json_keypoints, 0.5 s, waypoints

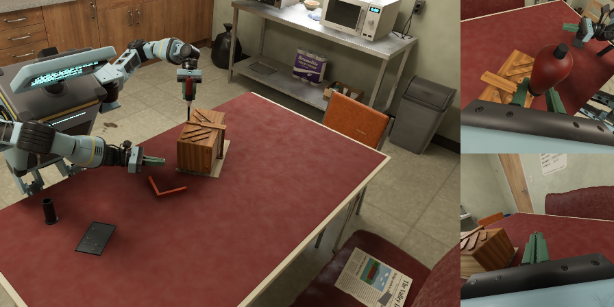R 512 193 211, 68 73 -11, 73 -68 0, 2. L 320 509 310, 53 -49 -69, -68 -73 0, 33. Base. Camera 1482 -586 1174, -51 63 -59, 73 68 8
{"right": {"points": [430.3, 105.2, 224.0, 503.5, 200.0, 211.3, 519.5, 185.2, 211.3]}, "left": {"points": [256.3, 567.9, 393.0, 301.9, 489.6, 310.0, 337.9, 528.0, 310.2]}, "base": [0.0, 0.0, 0.000]}

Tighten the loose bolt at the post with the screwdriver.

{"right": {"points": [429.5, 106.3, 223.0, 503.5, 200.5, 210.3, 518.1, 186.9, 210.2]}, "left": {"points": [257.7, 567.6, 390.9, 305.5, 493.2, 307.0, 334.6, 524.4, 306.8]}, "base": [-0.4, 0.0, 0.000]}
